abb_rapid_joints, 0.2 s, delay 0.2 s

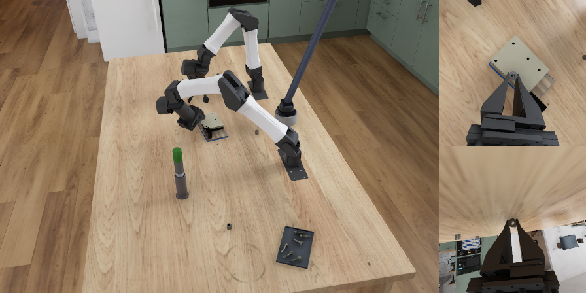R joints 9 6 128 32 133 70, 374 -338 13, 28 -65 -71, 92 39 0, 14. L joints 28 52 54 86 58 69, 374 -12 67, -41 -39 -83, -70 72 1, 15. Camera 510 1535 1064, -11 -79 -60, -99 16 -4
T_ROB_R: MoveAbsJ [8.8,6.3,128.4,31.6,132.9,70.3], vmax, fine, tool0;
T_ROB_R: g_MoveTo 14.4;
T_ROB_L: MoveAbsJ [28.3,52.2,54.1,85.6,57.5,69.0], vmax, fine, tool0;
T_ROB_L: g_MoveTo 14.5;

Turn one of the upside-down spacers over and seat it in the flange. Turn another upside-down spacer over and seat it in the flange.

T_ROB_R: g_MoveTo 9.5;
T_ROB_L: MoveAbsJ [28.3,52.5,55.2,84.3,57.2,69.3], vmax, fine, tool0;
T_ROB_L: g_MoveTo 9.6;
